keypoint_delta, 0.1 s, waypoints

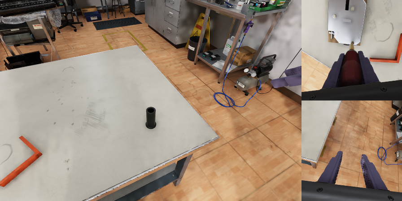R 385 251 346, -14 74 65, 83 -26 49, 46. L -597 356 109, 0 100 0, 35 0 94, 32. Base. Camera 1300, 0 70 71, 100 0 0

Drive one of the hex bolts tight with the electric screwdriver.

R501500500496501497503499503 L498499505487500471509500531 B500500500
